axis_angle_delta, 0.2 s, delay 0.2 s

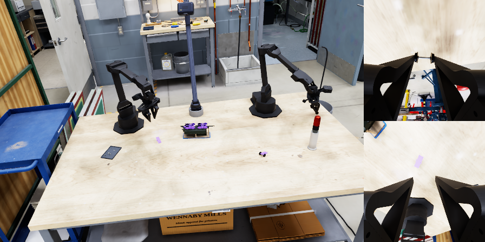R 302 -284 179, -4 -1 -100, 77 -64 -3, 37. L 235 731 71, 5 36 -93, -96 26 5, 32. Camera 1719 -132 1003, -85 1 -52, 7 99 -9

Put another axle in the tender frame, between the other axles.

right position: 0.2 1.7 -5.7; rotation: -0.28 0.40 -0.88 21.0; gripper: 3.2
left position: 6.2 -3.5 4.2; rotation: -0.06 0.24 -0.97 17.3; gripper: 2.9
